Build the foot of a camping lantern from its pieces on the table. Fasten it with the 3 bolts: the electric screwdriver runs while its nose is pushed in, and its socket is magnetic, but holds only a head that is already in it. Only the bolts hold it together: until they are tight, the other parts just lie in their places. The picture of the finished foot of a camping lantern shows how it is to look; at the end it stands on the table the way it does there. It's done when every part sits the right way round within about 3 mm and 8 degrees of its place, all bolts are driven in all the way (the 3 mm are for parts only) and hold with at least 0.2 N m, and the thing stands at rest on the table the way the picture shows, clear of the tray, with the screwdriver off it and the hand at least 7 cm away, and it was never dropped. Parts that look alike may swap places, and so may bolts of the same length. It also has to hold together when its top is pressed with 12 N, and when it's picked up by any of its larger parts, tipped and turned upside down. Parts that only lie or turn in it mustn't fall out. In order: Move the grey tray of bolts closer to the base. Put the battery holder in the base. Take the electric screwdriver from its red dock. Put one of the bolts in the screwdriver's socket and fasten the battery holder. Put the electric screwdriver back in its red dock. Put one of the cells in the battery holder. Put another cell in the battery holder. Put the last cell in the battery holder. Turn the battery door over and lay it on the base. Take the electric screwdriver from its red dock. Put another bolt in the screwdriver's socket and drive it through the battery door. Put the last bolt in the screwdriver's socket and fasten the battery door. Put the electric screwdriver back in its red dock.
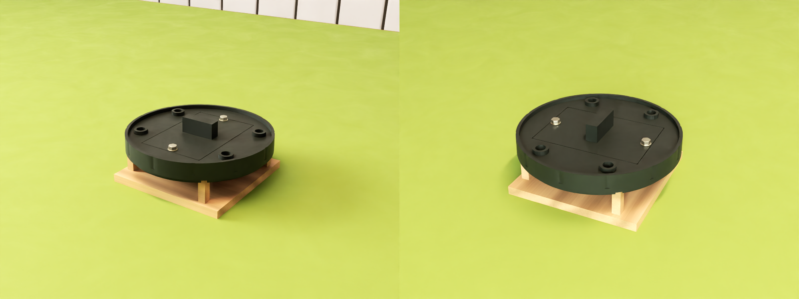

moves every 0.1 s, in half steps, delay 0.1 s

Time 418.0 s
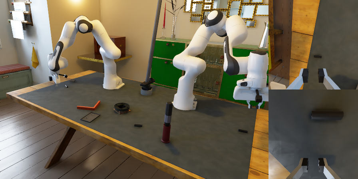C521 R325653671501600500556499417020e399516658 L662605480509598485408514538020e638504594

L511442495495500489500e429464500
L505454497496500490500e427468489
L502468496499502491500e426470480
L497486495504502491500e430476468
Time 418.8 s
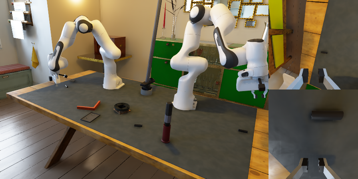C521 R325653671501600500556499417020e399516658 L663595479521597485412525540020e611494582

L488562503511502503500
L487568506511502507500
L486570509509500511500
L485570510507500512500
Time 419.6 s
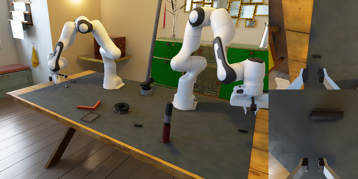C521 R325653671501600500556499417020e399516658 L656624482508600498410508543020e610498561

L486540509502498511500
L486534509501500509500e515508483
L490526506500500507500
L493514504500498504500
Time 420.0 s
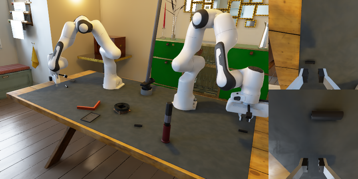C521 R325653671501600500556499417020e399516658 L654631484501600499409501542020e613500557

L494506502
hold
L500500500
hold
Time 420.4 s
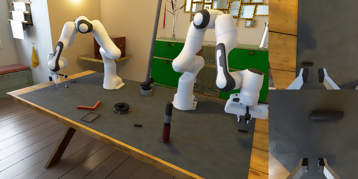C521 R325653671501600500556499417020e399516658 L653632484500600500409500542020e614500556

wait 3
L500506500
L499518498
L500540500
L500564500
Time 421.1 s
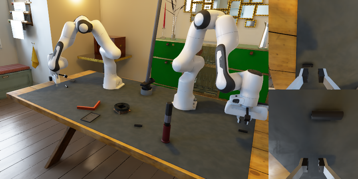C521 R325653671501600500556499417020e399516658 L653638484500600500409500542020e615501553

L501576502
L500570500
L502554499498498501500
L499536498
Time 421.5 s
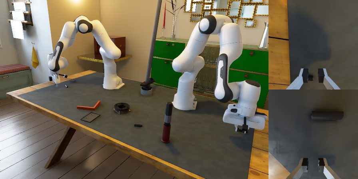C521 R325653671501600500556499417020e399516658 L653650484500600500409500541020e621509543

L500520500
hold
hold
hold
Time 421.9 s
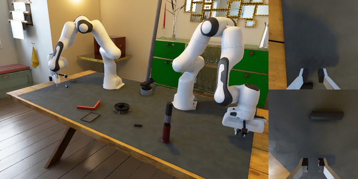C521 R325653671501600500556499417020e399516658 L653653484500600499409500541020e622510541

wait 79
L508500509
L517500520
L535500537500502500500
L549500547
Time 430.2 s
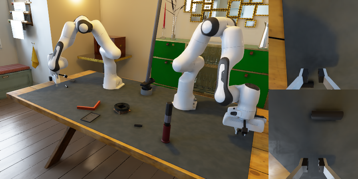C521 R325653671501600500556499417020e399516658 L656653487500600500409500541020e623510543

L554500551500502500500
L544502548
L530506533
L516508518
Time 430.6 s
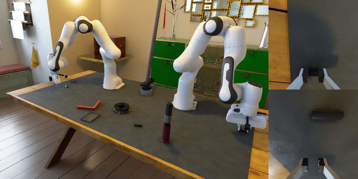C521 R325653671501600500556499417020e399516658 L666653497500600500410500543020e628509547

L504508507
L502506503
L500506500
L500506500
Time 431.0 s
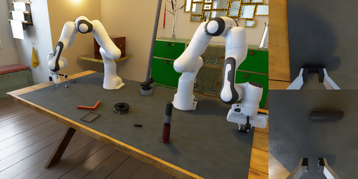C521 R325653671501600500556499417020e399516658 L667654498500600500409500542020e629510546

hold
hold
hold
hold
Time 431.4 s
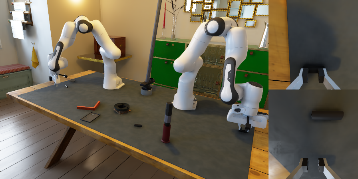C521 R325653671501600500556499417020e399516658 L667654498500600500409500542020e629510546

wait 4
L502506503
L504506510
L506506513
L505506516
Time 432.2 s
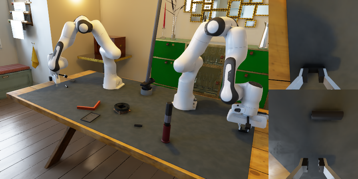C521 R325653671501600500556499417020e399516658 L668654500500600500409500542020e629510547

L505506516
L506506517
L505506516
L507506515
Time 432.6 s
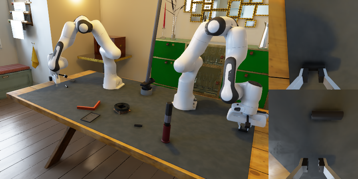C521 R325653671501600500556499417020e399516658 L669654503500600500409500542020e630509548

L505504511
L502500506500500500503
L495496496
L490490488502500499515
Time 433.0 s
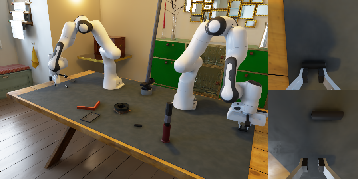C521 R325653671501600500556499417020e399516658 L669654504499600500410500543020e630509549

L473490468
L453496447499500498509
L440502438
L444500441
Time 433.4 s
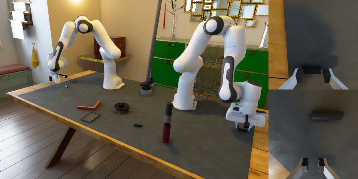C521 R325653671501600500556499417020e399516658 L662653496500600500409500542043e625509545

L459498453500502500503
L473498468
L486500485
L494500494
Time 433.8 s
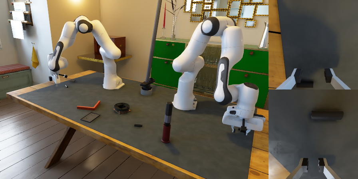C521 R325653671501600500556499417020e399516658 L655653487500600500410501543046e622509543

hold
L500500500
hold
hold
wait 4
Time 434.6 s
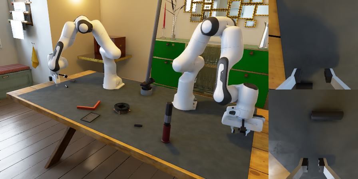C521 R325653671501600500556499417020e399516658 L654653487500600499410500543046e622509543

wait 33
L500500500500500500503
L508500509
L520500521502498499510
L537500540
L552500557504500500506
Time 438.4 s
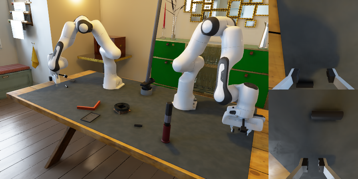C521 R325653671501600500556499417020e399516658 L657653490501600500409501543058e623509544

L558500563
L550498553503500498500
L534504535
L517512515
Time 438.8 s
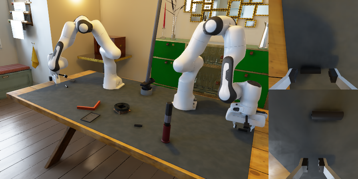C521 R325653671501600500556499417020e399516658 L668653502502600502410501543064e627508548

L506516506
L503510501
hold
hold
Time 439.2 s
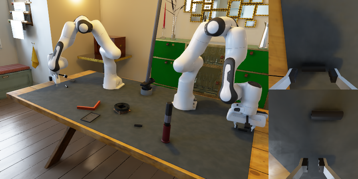C521 R325653671501600500556499417020e399516658 L669655503502600503410500543064e628510546

hold
L500500500
hold
hold
L500500500500500500492
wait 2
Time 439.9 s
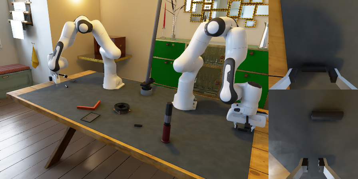C521 R325653671501600500556499417020e399516658 L669655503502600503410501543056e628510546

L500500500500500500492
hold
L500500500500500500492
hold
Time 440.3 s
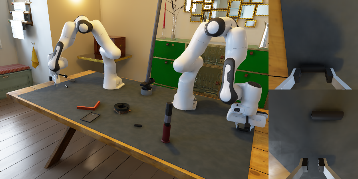C521 R325653671501600500556499417020e399516658 L669655503502600503410501543048e628510546

L500500500500500500492
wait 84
L500488500
L498472501
L494444499
L485422495501504502500
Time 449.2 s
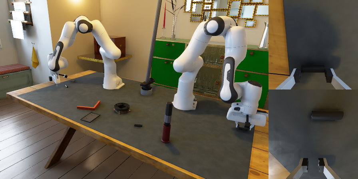C521 R325653671501600500556499417020e399516658 L669650503502600503409501542048e625506550

L462416488501510502500
L433428483501518502500
L412446480501522502500
L405456480501524502500
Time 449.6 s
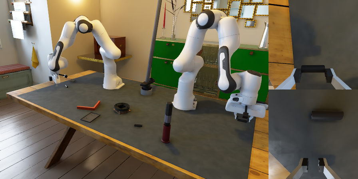C521 R325653671501600500556499417020e399516658 L659636501502600502414500550048e613498562

L401462482501524502500
L403462481500524500500
L401460482501526502500
L399456483501526502500
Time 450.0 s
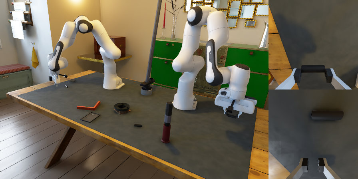C521 R325653671501600500556499417020e399516658 L639627497502600502424500565048e603494572

L401454485501524502500
L401456485501524502500e459496544
L401460485499526503500
L401460485499526503500
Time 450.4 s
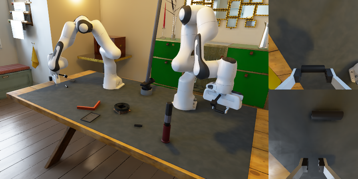C521 R325653671501600500556499417020e399516658 L618618493502600502437499577048e595493582

L400462487501524502500
L401460489501524502500
L401462496499526503500
L398462500499526503500
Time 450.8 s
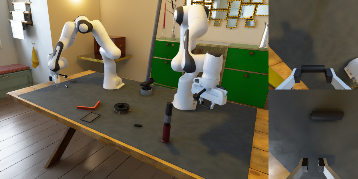C521 R325653671501600500556499417020e399516658 L594609491501600502454499589048e591493589

L396466504501526502500
L397470506501528502500
L399474512499530503500
L397478517499530503500e492502517
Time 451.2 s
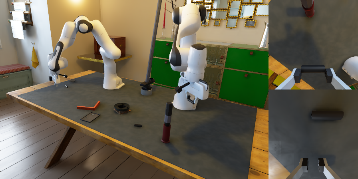C521 R325653671501600500556499417020e399516658 L575603492501600502470499595048e590494594

L396480523501530502500
L394484527501530502500
L395492533499530503500
L397500539499532503500
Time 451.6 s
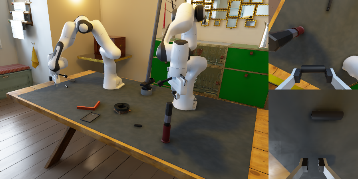C521 R325653671501600500556499417020e399516658 L554599497501600501492499600048e589494596

L401508546501532502500
L404512551501532502500
L409518555501532502500
L414524559499532503500
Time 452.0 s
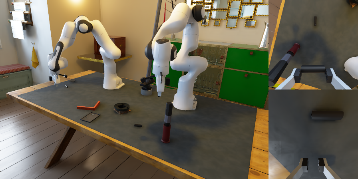C521 R325653671501600500556499417020e399516658 L531601508501600501518499598048e589494594

L422532563499530503500e486500490
L425538568501530502500
L430544570501530502500
L436548571501530502500
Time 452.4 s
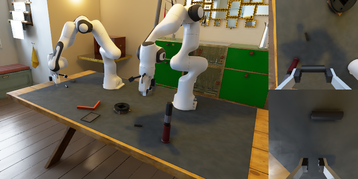C521 R325653671501600500556499417020e399516658 L515609522501600501539499592048e586494591

L441552575501528502500
L442554577501526502500
L442554577499528503500
L439552576499528503500
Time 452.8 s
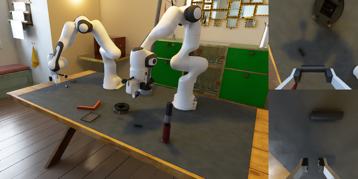C521 R325653671501600500556499417020e399516658 L502620538501600500557499582048e581495581

L439552576501528502500
L439554576501528502500
L441552575501528502500
L443550574501526502500
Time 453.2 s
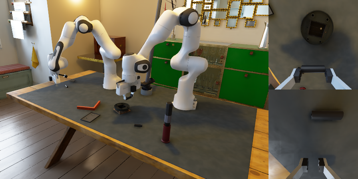C521 R325653671501600500556499417020e399516658 L491629552500600500571500571048e572500566

L448548564501524502500
L456548554501522502500
L471542537499514503500
L487534517
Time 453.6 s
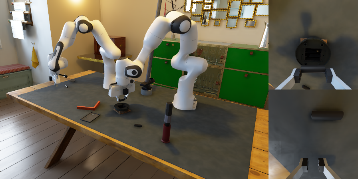C521 R325653671501600500556499417020e399516658 L481639565500600501582499558048e561507558

L498520504
L500510500
L500502500500502500500
hold
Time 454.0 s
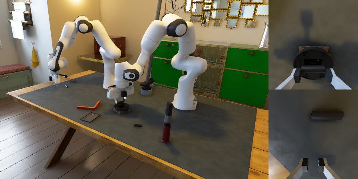C521 R325653671501600500556499417020e399516658 L480643566499600500582500557048e559509557

hold
hold
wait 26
L500500500502500499500
L500504500504500495500
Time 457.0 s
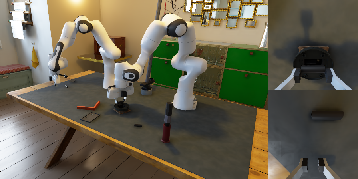C521 R325653671501600500556499417020e399516658 L480643566500600501583500556048e559509557

L502510499506500491500
L502512499507500489500
L502510496507498489500
L502510496507498489500
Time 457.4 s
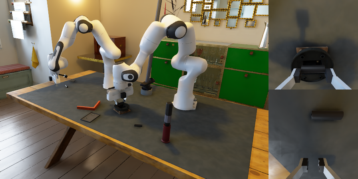C521 R325653671501600500556499417020e399516658 L480645566507600505582491556048e557511553

L501512497506500491500
L500512500
L500508500500500500500
L499504498497500502500
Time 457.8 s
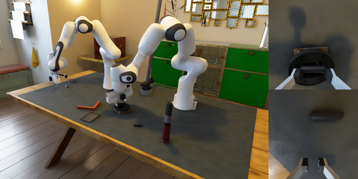C521 R325653671501600500556499417020e399516658 L480647565511599508582486556048e556514551

L499502498496500505500
L497502499495500508500
L499504498495500508500
L499506498494500509500
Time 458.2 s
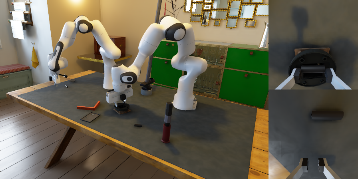C521 R325653671501600500556499417020e399516658 L480648565507600505582492556048e556513552

L499506498494500509500
L499506498494500509500
L499508498495500508500
L500508500
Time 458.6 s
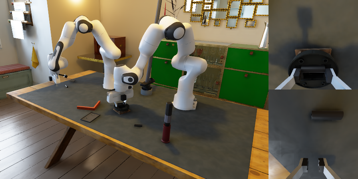C521 R325653671501600500556499417020e399516658 L480649565500600501582499557048e555513554

L501508502
L503508501
hold
hold
hold
